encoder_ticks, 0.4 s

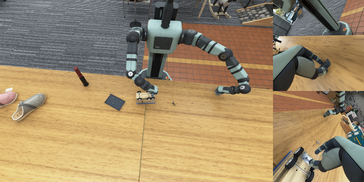R joints 127 0 2 76 -52 -40 -57, 532 -44 116, 2 4 -100, -10 99 4, 10, tips 13 24 104, 13 56 105, 5 37 62, -9 34 55. L joints 103 53 5 39 -48 -96 -114, 415 510 12, 0 0 -100, 44 90 0, 5, tips 13 -27 105, 13 -52 105, 5 -37 62, -8 -34 55. Torso joints 606. Base. Camera 1012 -102 983, -48 -7 -87, -12 99 -1
3494,2053,2076,2912,1461,1596,1401,10,13,24,104,13,56,105,5,37,62,-9,34,55,3219,2654,2099,2497,1497,950,753,5,13,-27,105,13,-52,105,5,-37,62,-8,-34,55,606,0,0,2048

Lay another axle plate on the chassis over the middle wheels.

3494,2053,2076,2911,1462,1596,1401,10,12,24,104,13,56,105,5,36,62,-9,34,55,3219,2653,2101,2497,1500,949,754,0,13,-32,105,14,-44,106,5,-37,62,-8,-34,55,606,0,0,2048
